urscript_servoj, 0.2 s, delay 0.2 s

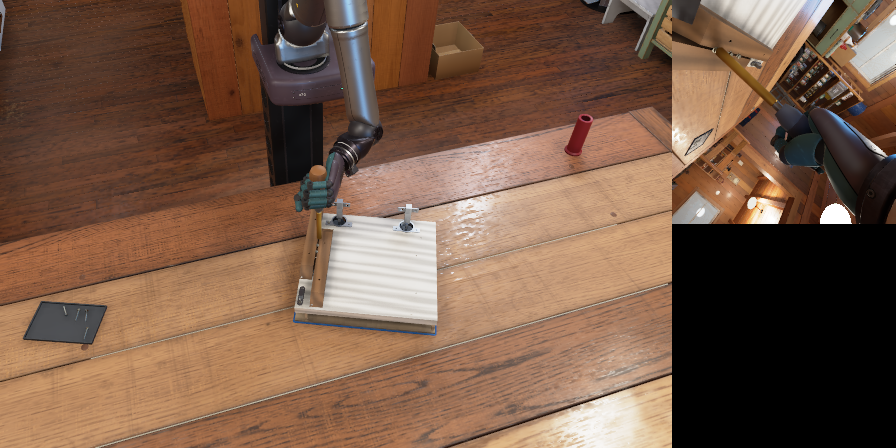R joints -2 45 6 119 64 -76 -115, 508 -157 216, 0 -100 -6, 97 1 -23, 0, tips 35 63 103, 20 37 69, 5 35 70, -9 28 70, -21 27 69. Torso joints 704. Base. Camera 1362 -338 1087, -64 21 -74, 31 95 1
servoj([-0.0415, 0.7929, 0.1067, 2.0774, 1.1128, -1.3258, -2.0038])
rq_move(255)
set_thumb([0.035, 0.063, 0.103])
set_index([0.020, 0.037, 0.069])
set_middle([0.005, 0.035, 0.070])
set_ring([-0.009, 0.028, 0.070])
set_little([-0.021, 0.027, 0.069])
set_torso([0.704])
set_base([0.000, 0.000, 0.0000])

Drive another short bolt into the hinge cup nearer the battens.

servoj([-0.0436, 0.7801, 0.1074, 2.0848, 1.1178, -1.3238, -2.0094])
set_thumb([0.034, 0.065, 0.102])
set_index([0.021, 0.044, 0.057])
set_middle([0.004, 0.042, 0.056])
set_ring([-0.010, 0.042, 0.051])
set_little([-0.022, 0.041, 0.048])
set_base([0.000, 0.000, 0.0001])
